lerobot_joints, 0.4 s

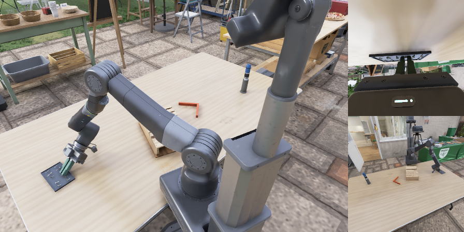R joints -38 70 65 68 55 57, 452 487 779, -31 72 -62, -92 -40 -1, 6. Torso joints 473. Base. Camera -409 348 1645, 71 -36 -61, -45 -89 0
{"j1.pos": -37.7, "j2.pos": 69.5, "j3.pos": 65.2, "j4.pos": 68.3, "j5.pos": 55.0, "j6.pos": 56.7, "grip.pos": 6, "t1.pos": 472.8, "forward.pos": 0.0, "left.pos": 0.0, "turn_left.pos": 0.0}

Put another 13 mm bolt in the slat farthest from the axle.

{"j1.pos": -37.6, "j2.pos": 68.9, "j3.pos": 65.5, "j4.pos": 68.0, "j5.pos": 55.2, "j6.pos": 57.0, "grip.pos": 0, "t1.pos": 472.8, "forward.pos": 0.0, "left.pos": 0.1, "turn_left.pos": 0.0}
